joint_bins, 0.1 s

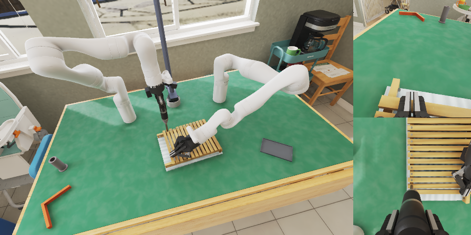R joints -15 44 -103 111 -136 -80 -4, 287 -92 254, 1 6 -100, 100 7 1, 36. L joints -17 78 -62 112 1 -6 74, 461 -84 69, 7 -86 -50, -98 -16 14, 3. Camera 908 -95 795, -69 8 -72, 21 97 -10

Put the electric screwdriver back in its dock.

128 128 128 128 128 128 128 80 128 128 128 128 128 128 128 21
